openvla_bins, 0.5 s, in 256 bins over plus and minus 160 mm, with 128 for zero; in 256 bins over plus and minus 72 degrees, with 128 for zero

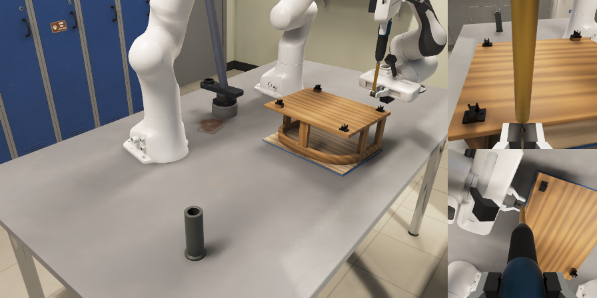R 477 -358 1186, 1 88 47, -50 41 -76, 34. L 488 -179 1289, -81 43 -39, -56 -40 73, 2. Camera 620, 0 -88 -47

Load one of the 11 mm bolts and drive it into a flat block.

129 131 130 128 128 128 1 128 128 128 128 128 128 0
